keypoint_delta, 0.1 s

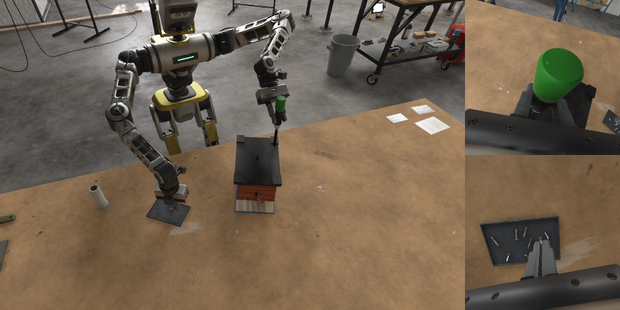R -215 913 631, 4 100 3, 98 -3 -18, 2. L 172 633 819, 25 61 -75, -95 0 -32, 29. Base. Camera 960, 0 71 71, 100 0 0

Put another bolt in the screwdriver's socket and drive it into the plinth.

R510483510518498524526494519 L501505500528500509473500491 B500500500
